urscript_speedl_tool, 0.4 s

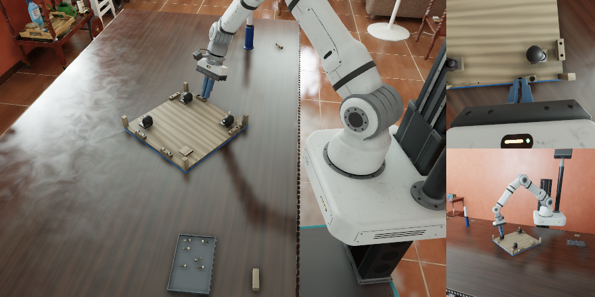R -63 741 1089, -26 93 -27, -74 -1 67, 5. Base. Camera 776, 0 68 73, 100 0 0

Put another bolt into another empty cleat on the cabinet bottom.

speedl(in_tool([0.000, 0.000, 0.000, 0.01, 0.02, 0.01]), a=5)
rq_move(212)
set_base([0.000, 0.000, 0.000])
